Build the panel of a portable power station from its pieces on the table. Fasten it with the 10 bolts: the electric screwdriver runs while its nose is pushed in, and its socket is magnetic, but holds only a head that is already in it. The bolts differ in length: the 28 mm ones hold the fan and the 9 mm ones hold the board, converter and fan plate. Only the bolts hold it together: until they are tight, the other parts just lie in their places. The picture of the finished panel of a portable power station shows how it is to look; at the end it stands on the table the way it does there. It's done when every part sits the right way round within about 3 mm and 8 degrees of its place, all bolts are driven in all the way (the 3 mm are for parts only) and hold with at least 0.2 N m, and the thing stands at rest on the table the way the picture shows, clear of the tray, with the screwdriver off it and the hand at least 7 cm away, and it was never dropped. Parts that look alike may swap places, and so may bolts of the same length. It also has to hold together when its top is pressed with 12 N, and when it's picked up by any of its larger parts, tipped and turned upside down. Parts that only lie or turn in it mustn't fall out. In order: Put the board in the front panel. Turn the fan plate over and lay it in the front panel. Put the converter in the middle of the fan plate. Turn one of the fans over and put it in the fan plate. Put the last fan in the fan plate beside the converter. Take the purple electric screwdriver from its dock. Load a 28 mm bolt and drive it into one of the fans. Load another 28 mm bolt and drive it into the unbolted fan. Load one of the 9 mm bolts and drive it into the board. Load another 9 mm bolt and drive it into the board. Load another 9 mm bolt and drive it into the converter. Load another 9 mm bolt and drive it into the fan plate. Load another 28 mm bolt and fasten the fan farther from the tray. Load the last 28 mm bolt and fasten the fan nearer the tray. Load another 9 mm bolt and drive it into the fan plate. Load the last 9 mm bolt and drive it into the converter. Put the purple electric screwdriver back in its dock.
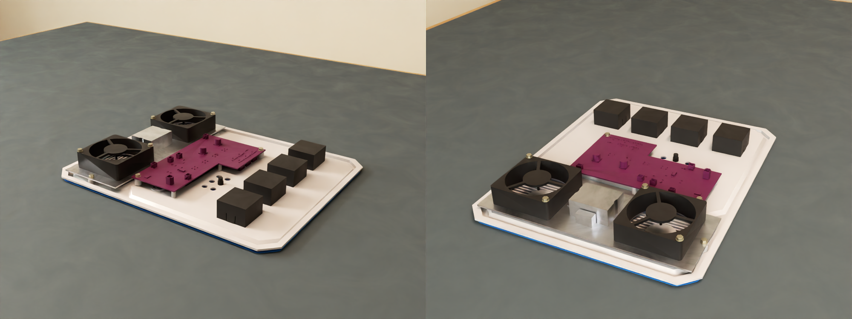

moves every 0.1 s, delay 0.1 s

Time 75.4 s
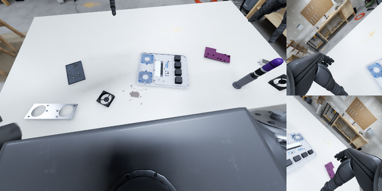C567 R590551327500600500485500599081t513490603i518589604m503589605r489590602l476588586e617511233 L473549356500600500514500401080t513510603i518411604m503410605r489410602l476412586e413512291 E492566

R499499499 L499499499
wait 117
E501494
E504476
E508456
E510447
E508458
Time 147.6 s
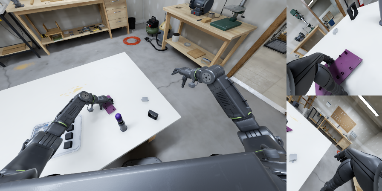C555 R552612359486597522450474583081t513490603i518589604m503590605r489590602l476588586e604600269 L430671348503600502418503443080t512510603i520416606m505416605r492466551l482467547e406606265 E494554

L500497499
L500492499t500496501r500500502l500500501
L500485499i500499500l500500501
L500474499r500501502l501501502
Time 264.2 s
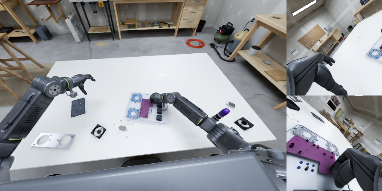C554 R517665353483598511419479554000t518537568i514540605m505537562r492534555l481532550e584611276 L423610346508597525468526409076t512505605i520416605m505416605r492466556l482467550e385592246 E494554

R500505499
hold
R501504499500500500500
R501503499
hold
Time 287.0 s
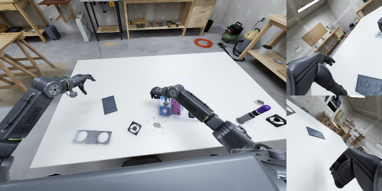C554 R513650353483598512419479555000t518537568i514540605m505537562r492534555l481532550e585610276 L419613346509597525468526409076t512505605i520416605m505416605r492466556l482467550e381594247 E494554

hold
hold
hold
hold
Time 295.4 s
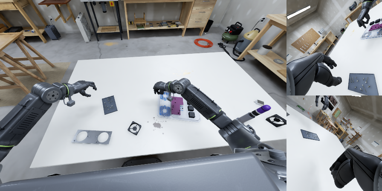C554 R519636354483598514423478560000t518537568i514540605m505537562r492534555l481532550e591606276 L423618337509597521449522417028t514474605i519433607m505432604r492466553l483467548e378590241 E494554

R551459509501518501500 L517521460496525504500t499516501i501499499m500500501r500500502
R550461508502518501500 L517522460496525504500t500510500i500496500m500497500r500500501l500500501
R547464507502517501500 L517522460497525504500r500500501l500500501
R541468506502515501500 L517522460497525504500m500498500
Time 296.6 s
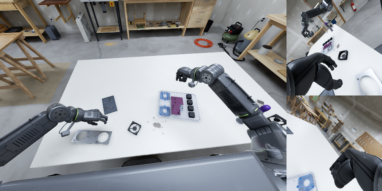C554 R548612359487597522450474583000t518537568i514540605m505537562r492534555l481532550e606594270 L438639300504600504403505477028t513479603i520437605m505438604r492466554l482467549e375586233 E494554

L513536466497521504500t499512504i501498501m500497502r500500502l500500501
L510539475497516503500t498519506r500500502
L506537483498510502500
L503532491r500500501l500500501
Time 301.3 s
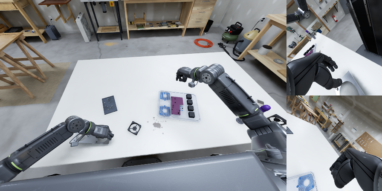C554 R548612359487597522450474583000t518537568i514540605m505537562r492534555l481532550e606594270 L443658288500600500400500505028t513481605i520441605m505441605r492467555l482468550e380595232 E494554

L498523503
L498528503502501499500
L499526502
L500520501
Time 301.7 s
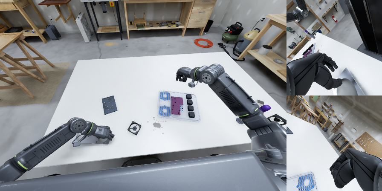C554 R548612359487597522450474583000t518537568i514540605m505537562r492534555l481532550e606594270 L442665289501600501400501506028t513481605i520441605m505441605r492467555l482468550e381598233 E494554

L500514500
L500509500
L500507500
hold
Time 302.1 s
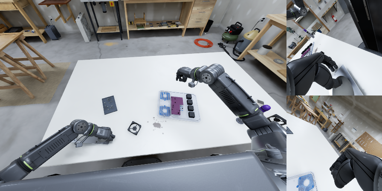C554 R548612359487597522450474583000t518537568i514540605m505537562r492534555l481532550e606594270 L443669289501600501400501506028t513481605i520441605m505441605r492467555l482468550e383600233 E494554

hold
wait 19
L500500499
L500501499
L500502499
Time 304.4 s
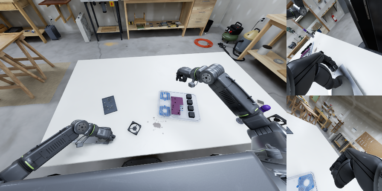C554 R548612359487597522450474583000t518537568i514540605m505537562r492534555l481532550e606594270 L443670289501600502400501506028t513481605i520441605m505441605r492467555l482468550e384601233 E494554

L500502499
L500502499
L500502499
L500502499
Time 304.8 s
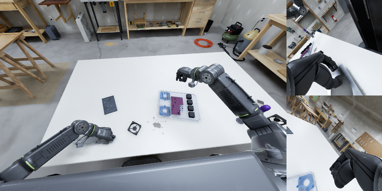C554 R548612359487597522450474583000t518537568i514540605m505537562r492534555l481532550e606594270 L443671289501600502400501506028t513481605i520441605m505441605r492467555l482468550e384601233 E494554

L500500499
hold
hold
hold
hold
hold
hold
L500499499
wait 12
Lt500497500i500502500m500502500
Lt500494500i500504500m500505500
Li500504500
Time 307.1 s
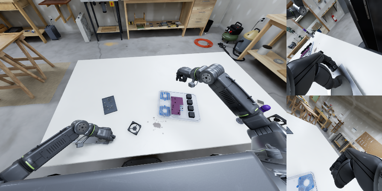C554 R548612359487597522450474583000t518537568i514540605m505537562r492534555l481532550e606594270 L443671289501600501400501506026t513480605i520441605m505441605r492467555l482468550e384601233 E494554

Lt500495500i500504500m500505500
Lt500496500i500504500m500505500
Lt500495500i500505500m500505500
Lt500495500i500505500m500505500
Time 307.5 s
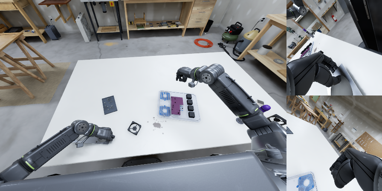C554 R548612359487597522450474583000t518537568i514540605m505537562r492534555l481532550e606594270 L443671289501600501400501506014t513474605i520446605m505447605r492467555l482468550e384601233 E494554

Lt500499500i500505500m500499500
Li500505500
Lt500495499i500501500m500503499
Lt501489497i499503499m500507498r500500499l500499499
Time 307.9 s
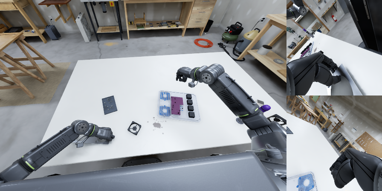C554 R548612359487597522450474583000t518537568i514540605m505537562r492534555l481532550e606594270 L443671289501600502400501506012t513474605i520451606m505447605r492467555l482468550e384601233 E494554

Lt502483494i498505497m499509497r500500497l500500498
Lt502483494i498507497l501500498
Lt501490496i499507497m500505498l501500498
Li500504499r500500498l501500498
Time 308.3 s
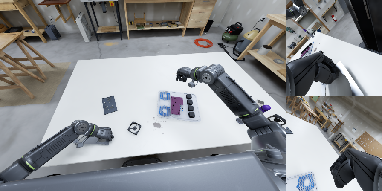C554 R548612359487597522450474583000t518537568i514540605m505537562r492534555l481532550e606594270 L443671289501600501400501506000t514461601i519453604m505455603r492467553l483467548e384601233 E494554

Lm500502499r500500498l500500498
Lt500494498r500500498l500500498
Lr500500498l500500498
Lr500500498
Lt501493497m500502499l500499498
Lr500499498
hold
Ll500499499
Lr499499499
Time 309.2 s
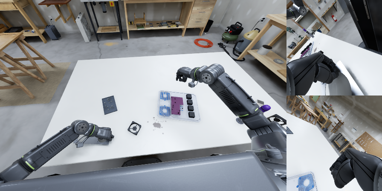C554 R548612359487597522450474583000t518537568i514540605m505537562r492534555l481532550e606594270 L443671289501600501400501506000t514461602i520453604m505456603r492466548l482466543e384601233 E494554

hold
Lr499499500l500499500
Lr500499500
Lt500493497
Lr500499499
hold
hold
hold
hold
hold
hold
hold
hold
hold
hold
hold
hold
hold
hold
hold
hold
hold
hold
hold
Lt500492497i499503499
hold
hold
Li499504499m500503499
Lt501494497
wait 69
Rt500500508i499509502m500500505
Rt498491526i500524504m499503520
Rt496470536i501539502m499521537l501500500
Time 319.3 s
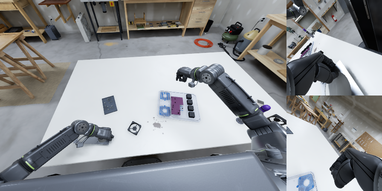C554 R548612359487597522450474583000t518537569i514541605m505537563r492534555l481532550e606594270 L443671289501600501400501506000t514460602i519453605m505456603r492464547l482465543e384601233 E494554

Rt495454528i504536499m500543538
Rt497463513i503524497m501550523
Rt499477500i502515496m501532507
Rt500490498i503509498m501517500
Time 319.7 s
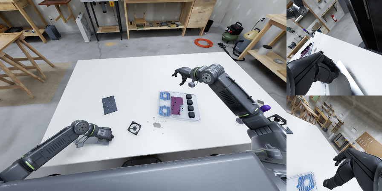C554 R548612359487597522450474583065t513499605i517581607m505572606r492534555l482532550e606594270 L443671289501600501400501506000t514460602i519453605m505456603r492464547l482465543e384601233 E494554

hold
Rm500504500
hold
hold
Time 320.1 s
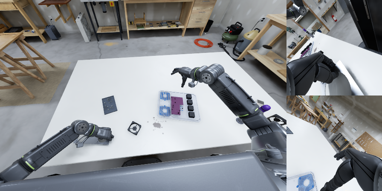C554 R548612359487597522450474583081t513489603i520589604m505590605r492534555l482532550e606594270 L443671289501600502400501506000t514460602i519453605m505456603r492464547l482465543e384601233 E494554

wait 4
Rt500501501i500499501m500499500
R499499496502498500500 L501493499
R496500492506495500500t500501500i500497501 L501483499
R494500487510491500500t500504501i500499500m500499500 L501470500
R492501483514488500500t500509503i500498501m500496501r500500499l501501499 L500458500
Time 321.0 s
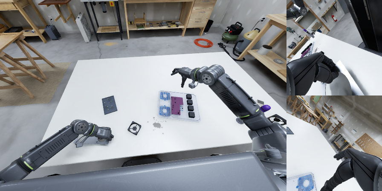C554 R548612358486596524448472581081t513490603i519586605m505589605r492534555l482532550e606594269 L443668289501600502400501506000t514460602i519453605m505456603r492464547l482465543e384600233 E494554

R490501480516486500500t500517504i500496501m500492501r500500497l501501498 L500447500
R490501479518485501500t500527503i500490502m500487501 L500438500
R489502478518484501500t501527501i500488502m500486500l500500498 L500433500i499506498
R489502478519483501500t501526498i500487502m500487499r500500498l500500498 L500430499
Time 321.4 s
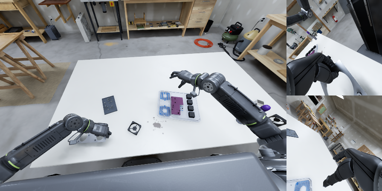C554 R545613353482591538437459566055t513511607i519579607m505579606r492534553l482533548e610593263 L443652289501600502400501506000t514460602i519453605m505456603r492464547l482465543e379594233 E494554

R488502478519483501500t501513497i500492500r500500498 L500429498
R488502477519483501500t499491498i501492498m500491500r500500502l500500501 L500429498
R488502477519483501500t499482499i501501498m500499500r500500502e515473493 L500429499
R490503478519484500500t499482500i501503498m500503500e510485491 L500429500e488468510
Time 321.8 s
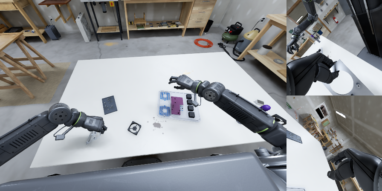C554 R541613347473581551427448544031t513523605i520566607m505567606r492534552l482533547e614588257 L443631289501600502400501505000t514460602i519454605m505456603r492464547l482465543e374584235 E494554

R490503480519484500500t500490499m500504499r500500502l500500501 L503429502e491471515
R490503480519484500500t500494500i500502499m500504500l500500501 L507430504499501498500e494474522
R489501479519484501500t500495500i500504500m500504500l500500501 L517435510499502497500e500485535
R490501479520483501500t500498500i499500500m500502500r500500501l500500501 L528443517499504495500e508495549
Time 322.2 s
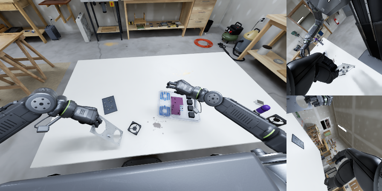C554 R537614341463571561422442521049t513508605i520570606m505571605r492534555l482533549e615588252 L444610290501600502400501506000t514460602i519454605m505456603r492464547l482465543e370575239 E494554

R491501479520483501500t500498500i500502500m500502500 L539455525498505494500e516502563
R491502480520483501500i500502500m500499500l501500501 L548467532498507494500e524501570
R490502479520483501500t500502500i500501500 L554477536498507493500e528496572
R490502479520483501500t500507500i500497500m500496500r500500499l501500500 L557483538499508493500e532489569
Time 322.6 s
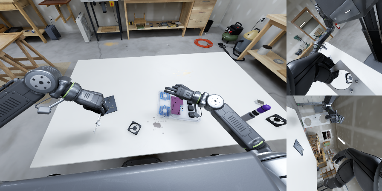C554 R534614336451557566421439494054t513506605i520573606m505573605r492534555l482533550e606603244 L455596298507600499401507511000t514460601i519455604m505456603r492464547l482465543e374574255 E494554

R490502479520483501500t501518498i499491499m500492498r500500497l500500498 L557486537499507493500e533483564
R489502479520483501500t502529494i499485498m500486497l500500498 L557487537499507493500e537484559
R489502480519483501500i499486498m500486497l500500498 L552489534499506493500
R489502480519483500500t499492501i501500500m500500501r500500502l500500502 L547491531499505494500
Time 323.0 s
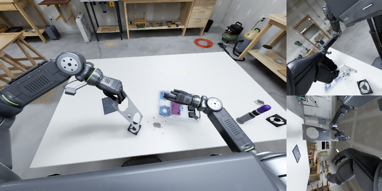C554 R530614329439542567425443468022t514527602i519562605m505562603r492534553l482533548e598610239 L473591309514599496403514519000t514460601i519455604m505456603r492464547l482465543e384570276 E494554

R489502480519483500500t498482503i501506501m500506502r500500502l500500502 L538493524500504495500
R489502480519483500500t498484503i501505501m500505502 L529495518500503496500
R489502480519483500500t500493501m500502501r500500501e492505506 L519496511
R489502480519483500500t500500501i500500501 L511498506501501497500
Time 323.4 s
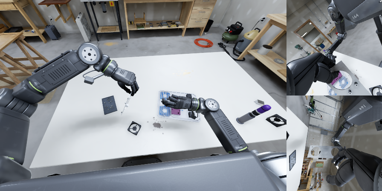C554 R526614323428529563433452444035t512516604i520564605m505564605r492534555l482533550e594614239 L485589317518598494405519523000t514460601i519455604m505456603r492464547l482465543e395570287 E494554

R489502481519483501500t500503500i500499500
R488502481519483501500t500508499i500497499m500497499r500500499l500500499e498501511
R488502481519483500500t501515497i499493499m500493499r500500498l500500498e504497514
R488502481519483500500t502522494i499490498m500489497e510492517 L499499499500500500500
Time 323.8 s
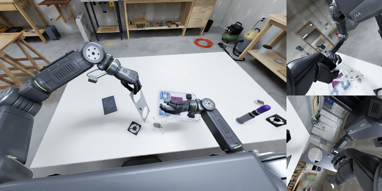C554 R523615317417516553445465425030t513520604i520562605m505563605r492534555l482533549e592615242 L487589318520598495405521524000t514460601i519456604m505456603r492464547l482465543e397571289 E494554

R489502481519483500500t502524492i499488498m499488497r500500498l501500498e512490518
R489502481519483500500t502520492i499488497m499489496r500500498l501501498e512489519
R487501482519484500500t501508498i499494499m500494499r500500498
R486500484516486500500t500499501r500500498l500500498
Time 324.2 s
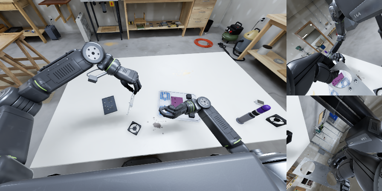C554 R519615311409507540459482411000t514544597i519550603m504549601r492534552l482534547e595613246 L487589318520598495405521524000t514460601i519456604m505456603r492464547l482465543e397571289 E494554

R488500488512490500500t498479507i501506502m501507504r500500504l500500501
R492499493t498480507i501505502r500500504
Rl500500502
hold
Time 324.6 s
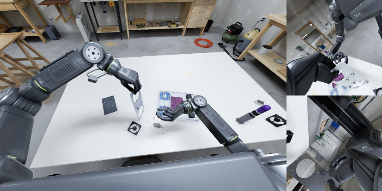C554 R515615308405502531469493405015t513527604i520554605m505554605r492534555l482534547e595612250 L487589318520598495405521524000t514460601i519456604m505456603r492464547l482465543e397571289 E494554

R499499499500499500500l500500501
Rl500500501
Rl500500501
Rl500500501
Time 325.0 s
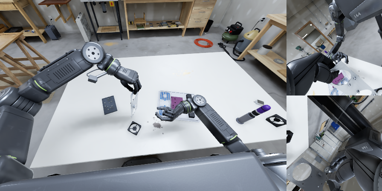C554 R515615308405502530470494405019t512523605i520555605m506555605r492534555l482534549e595612250 L487589318520598495405521524000t514460601i519456604m505456603r492464547l482465543e397571289 E494554

hold
hold
hold
Rl500499501
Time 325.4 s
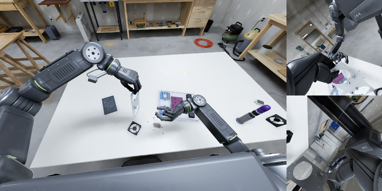C554 R515615308405502530470493405020t512523605i520555605m506555605r492534555l482534549e594612250 L487589318520598495405521524000t514460601i519456604m505456603r492464547l482465543e397571289 E494554

hold
hold
hold
hold
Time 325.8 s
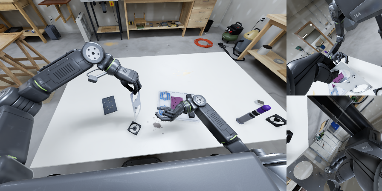C554 R515615308405502530470493405020t512523605i520555605m506555605r492534555l482533550e595612250 L487589318520598495405521524000t514460601i519456604m505456603r492464547l482465543e397571289 E494554

hold
hold
hold
hold
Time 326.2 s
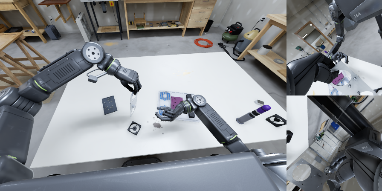C554 R515615308405502530470493405020t512523605i520555605m506555605r492534555l482533550e595612250 L487589318520598495405521524000t514460601i519456604m505456603r492464547l482465543e397571289 E494554

hold
hold
hold
hold
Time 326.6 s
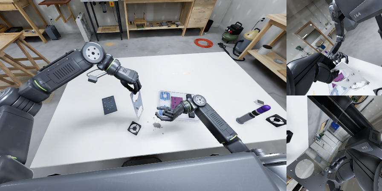C554 R515615308405502530470493405020t512523605i520555605m506555605r492534555l482533550e595612250 L487589318520598495405521524000t514460601i519456604m505456603r492464547l482465543e397571289 E494554

hold
hold
hold
hold
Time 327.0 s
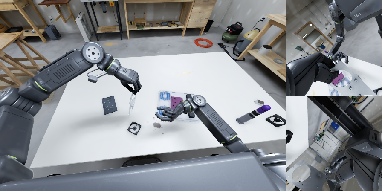C554 R515615308405502530470493405020t512523605i520555605m506555605r492534555l482533550e595612250 L487589318520598495405521524000t514460601i519456604m505456603r492464547l482465543e397571289 E494554

hold
hold
hold
hold
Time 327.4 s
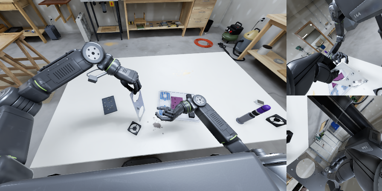C554 R515615308405502530470493405020t512523605i520555605m506555605r492534555l482533550e595612250 L487589318520598495405521524000t514460601i519456604m505456603r492464547l482465543e397571289 E494554

hold
hold
hold
hold
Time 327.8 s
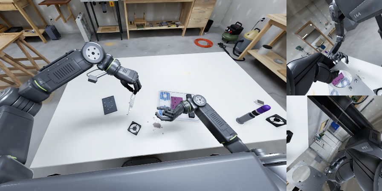C554 R515615308405502530470493405020t512523605i520555605m506555605r492534555l482533550e595612250 L487589318520598495405521524000t514460601i519456604m505456603r492464547l482465543e397571289 E494554

hold
hold
hold
hold
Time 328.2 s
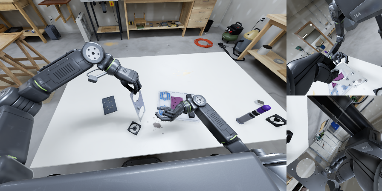C554 R515615308405502530470493405020t512523605i520555605m506555605r492534555l482533550e595612250 L487589318520598495405521524000t514460601i519456604m505456603r492464547l482465543e397571289 E494554

hold
hold
hold
hold
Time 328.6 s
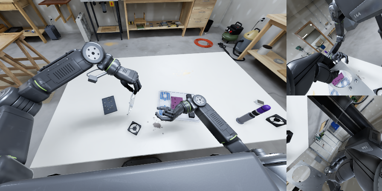C554 R515615308405502530470493405020t512523605i520555605m506555605r492534555l482533550e595612250 L487589318520598495405521524000t514460601i519456604m505456603r492464547l482465543e397571289 E494554

hold
hold
hold
hold
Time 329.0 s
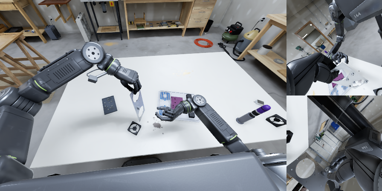C554 R515615308405502530470493405020t512523605i520555605m506555605r492534555l482533550e595612250 L487589318520598495405521524000t514460601i519456604m505456603r492464547l482465543e397571289 E494554

hold
hold
hold
hold
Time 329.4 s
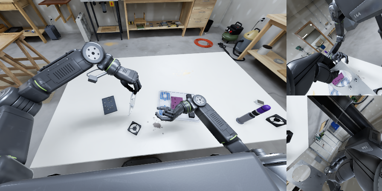C554 R515615308405502530470493405020t512523605i520555605m506555605r492534555l482533550e595612250 L487589318520598495405521524000t514460601i519456604m505456603r492464547l482465543e397571289 E494554

hold
hold
hold
hold
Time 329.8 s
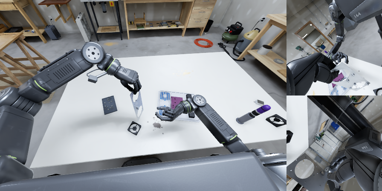C554 R515615308405502530470493405020t512523605i520555605m506555605r492534555l482533550e595612250 L487589318520598495405521524000t514460601i519456604m505456603r492464547l482465543e397571289 E494554

hold
hold
hold
hold
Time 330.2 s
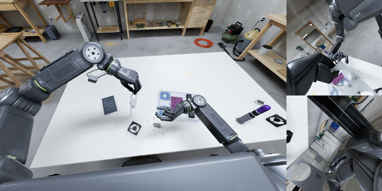C554 R515615308405502530470493405020t512523605i520555605m506555605r492534555l482533550e595612250 L487589318520598495405521524000t514460601i519456604m505456603r492464547l482465543e397571289 E494554

hold
hold
hold
hold
